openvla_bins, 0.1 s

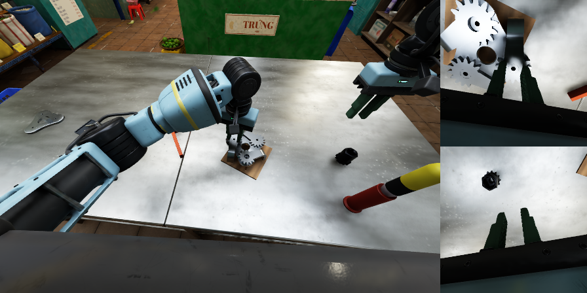R 367 -89 407, 0 58 82, -100 -4 3, 24. L 47 -32 514, 1 57 82, -92 -31 22, 24. Base. Camera 461, 0 -58 -82

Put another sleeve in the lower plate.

128 128 128 128 128 128 55 128 128 128 128 128 128 71 128 128 128
